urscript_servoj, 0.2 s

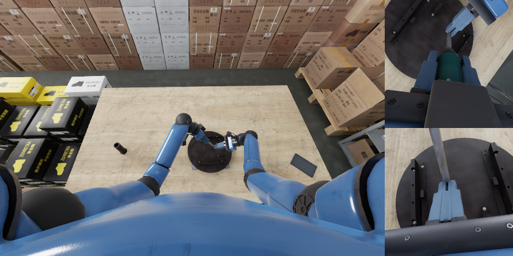R joints 18 14 53 48 -89 61, 461 -166 107, 0 78 -62, 100 0 0, 2. L joints -26 11 91 26 -88 -29, 461 -80 234, 0 -50 -87, -84 -47 27, 36. Torso joints 844. Base. Camera 97 -2 993, 50 -1 -87, -2 -100 0
servoj([0.3133, 0.2388, 0.9337, 0.8371, -1.5528, 1.0694]) # right
rq_move(250) # right
servoj([-0.4528, 0.1907, 1.5882, 0.4601, -1.5396, -0.5029]) # left
rq_move(158) # left
set_torso([0.844])
set_base([0.000, 0.000, 0.0000])

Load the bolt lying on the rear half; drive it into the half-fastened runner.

servoj([0.3143, 0.2374, 0.9366, 0.8403, -1.5549, 1.0700]) # right
rq_move(254) # right
servoj([-0.4502, 0.1933, 1.5872, 0.4608, -1.5472, -0.3009]) # left
rq_move(183) # left
set_base([0.000, 0.000, 0.0002])
